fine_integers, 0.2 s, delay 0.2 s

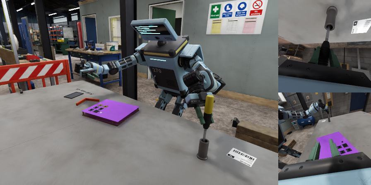R 639 -211 224, -12 96 -24, 99 12 0, 30. L 631 646 183, 40 60 -69, -83 56 0, 30. Base. Camera 1274 894 523, -67 -67 -32, -71 70 0
63863,-21128,22361,-12816,-14452,-10027,3042,63099,64599,18288,-11249,21065,4825,2984,0,0,0

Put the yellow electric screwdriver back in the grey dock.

63840,-21144,22372,-12813,-14450,-10032,3042,62792,64770,17621,-11242,21055,4827,32,0,-1,0
